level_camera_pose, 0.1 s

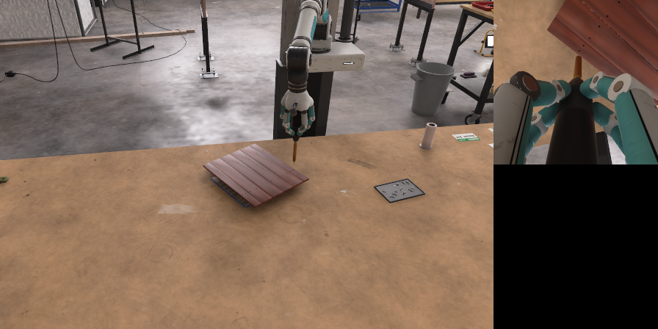R 172 655 1190, 5 100 3, -38 -1 93, 26, tips 0 -22 146, 21 -7 147, 13 17 146, -12 17 146, -20 -7 146. Base. Camera 864, 0 56 83, 100 0 0
R543664547505600503462499593026t500500500i500500500m500500500r500500500l500500500 B500500500

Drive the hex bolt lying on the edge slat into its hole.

R543667547506600504464499593012t502524485i467513474m484468474r518478482l529507481
